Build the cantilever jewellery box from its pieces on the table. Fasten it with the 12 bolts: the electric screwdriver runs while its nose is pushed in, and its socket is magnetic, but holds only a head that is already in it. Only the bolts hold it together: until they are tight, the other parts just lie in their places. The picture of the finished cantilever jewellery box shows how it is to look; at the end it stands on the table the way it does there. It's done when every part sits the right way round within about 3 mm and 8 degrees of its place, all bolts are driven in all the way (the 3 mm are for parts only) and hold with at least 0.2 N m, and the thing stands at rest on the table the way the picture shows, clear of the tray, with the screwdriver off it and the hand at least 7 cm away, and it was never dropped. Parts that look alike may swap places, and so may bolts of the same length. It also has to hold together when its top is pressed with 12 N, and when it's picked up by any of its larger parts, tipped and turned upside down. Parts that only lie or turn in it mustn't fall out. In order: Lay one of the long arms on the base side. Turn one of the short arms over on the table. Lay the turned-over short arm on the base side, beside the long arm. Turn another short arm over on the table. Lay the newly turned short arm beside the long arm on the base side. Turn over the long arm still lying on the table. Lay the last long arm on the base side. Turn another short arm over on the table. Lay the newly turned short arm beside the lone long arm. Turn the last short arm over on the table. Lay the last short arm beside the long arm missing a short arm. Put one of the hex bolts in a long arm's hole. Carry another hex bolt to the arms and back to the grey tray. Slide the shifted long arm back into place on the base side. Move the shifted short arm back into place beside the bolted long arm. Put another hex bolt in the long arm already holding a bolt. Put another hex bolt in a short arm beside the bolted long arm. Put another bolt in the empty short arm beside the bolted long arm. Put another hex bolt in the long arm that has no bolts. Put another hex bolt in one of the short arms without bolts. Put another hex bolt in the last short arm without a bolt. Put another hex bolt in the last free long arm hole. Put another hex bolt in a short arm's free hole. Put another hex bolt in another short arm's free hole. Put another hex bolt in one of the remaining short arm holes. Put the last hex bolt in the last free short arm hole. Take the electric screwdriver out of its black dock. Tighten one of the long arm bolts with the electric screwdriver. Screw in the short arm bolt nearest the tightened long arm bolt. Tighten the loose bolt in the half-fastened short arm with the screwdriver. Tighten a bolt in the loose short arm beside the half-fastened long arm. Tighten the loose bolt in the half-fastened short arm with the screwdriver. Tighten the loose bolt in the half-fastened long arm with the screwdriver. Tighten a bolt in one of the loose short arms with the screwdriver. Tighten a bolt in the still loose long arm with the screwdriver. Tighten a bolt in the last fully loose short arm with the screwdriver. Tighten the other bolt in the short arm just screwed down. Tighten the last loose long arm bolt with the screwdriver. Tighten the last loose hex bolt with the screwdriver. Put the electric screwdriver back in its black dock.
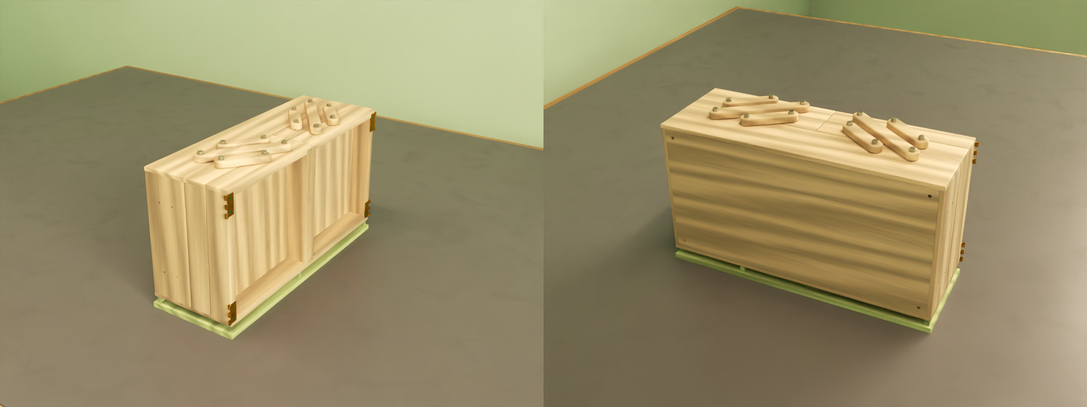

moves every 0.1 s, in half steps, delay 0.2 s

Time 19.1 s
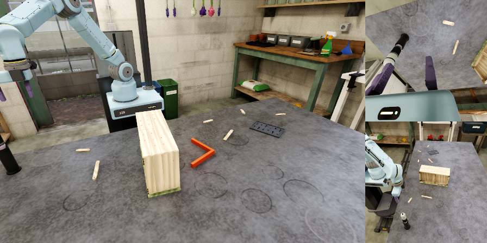C529 R360564417500600500592500539072e376487493

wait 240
R504500500500500500474
R513500497
R531510491500502500500
R550532485500504500500
R566552480500506500500
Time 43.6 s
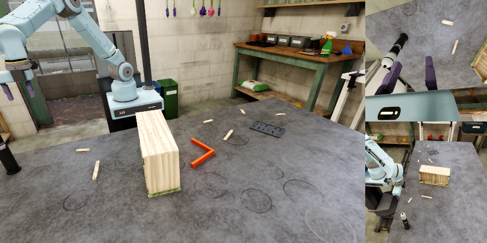C529 R364566416500600500592500538045e378487492

R572562478500506500500
R574562479500506500500
R574564482500506500500
R574566484500506500500
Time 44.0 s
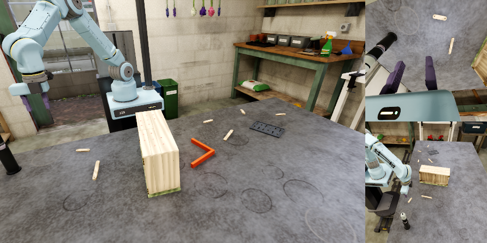C529 R378578412500600500594500535046e382490485

R574566482500506500500
R577566481500506500500
R579564478500506500500
R579564478498506499500
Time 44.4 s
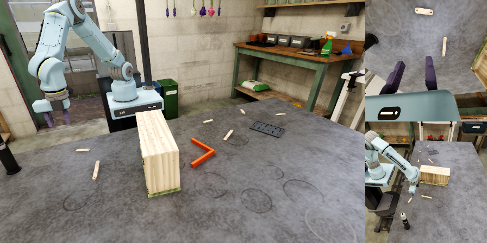C529 R394592408500600500595500530046e388496475

R576566478498506499500
R572564483500506500500
R565558486500506500500
R555548490e527532469
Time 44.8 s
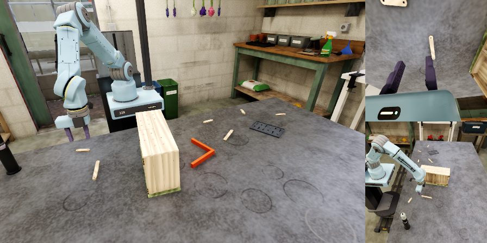C529 R411606404500600500597500526046e396504465

R537534494499502502500
R519524494500502500500
R508516497
R503510499
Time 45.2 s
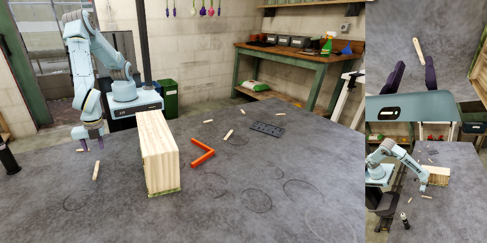C529 R419614402500600500597500524046e401509460

hold
hold
R497500501
hold
hold
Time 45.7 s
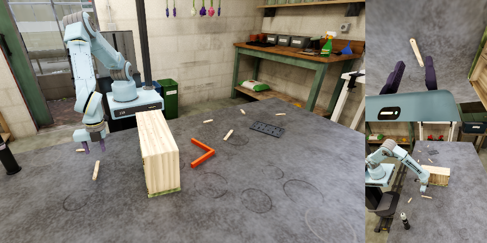C529 R420616402500600500597500524046e401510460

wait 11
R500500500500500500476
R496510494
R491526486
R485546477
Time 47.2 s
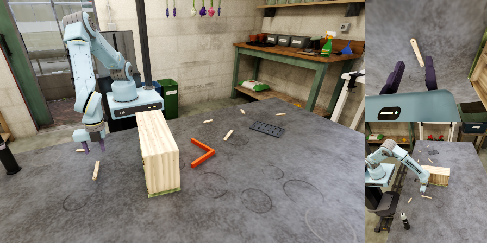C529 R420616402500600500597500524037e401510459

R481560468
R483558471
R490542484
R496526494
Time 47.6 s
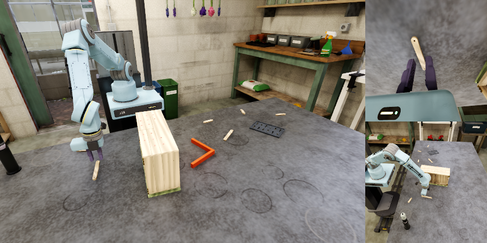C529 R416628396500600501597499524022e400520453

R499518497
R498508499
hold
R500502500
